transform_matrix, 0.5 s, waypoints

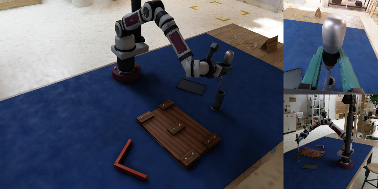R 490 214 247, -6 94 -33, 100 7 0, 29. Camera 923 -510 741, -63 42 -65, 55 83 1
matrix: -0.025 0.998 -0.063 0.490 0.332 0.068 0.941 0.214 0.943 0.002 -0.333 0.247; gripper: 0.029

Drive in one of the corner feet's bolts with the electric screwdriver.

matrix: 0.059 0.985 0.165 0.406 0.331 -0.175 0.927 0.079 0.942 0.000 -0.336 0.233; gripper: 0.000
